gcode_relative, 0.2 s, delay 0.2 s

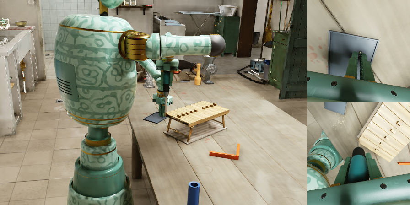R 324 -135 1032, 1 0 -100, 71 -71 1, 31. L 468 36 775, 0 0 -100, 22 -98 0, 7. Base. Camera -816 -1275 1507, 64 69 -34, 74 -67 2

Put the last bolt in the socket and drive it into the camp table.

T1 G91 G1 X0.0 Y0.0 Z0.0 A0.0 B0.0 C0.0 S0.0
T2 G91 G1 X-0.9 Y0.9 Z0.2 A0.0 B0.0 C0.0 S4.1
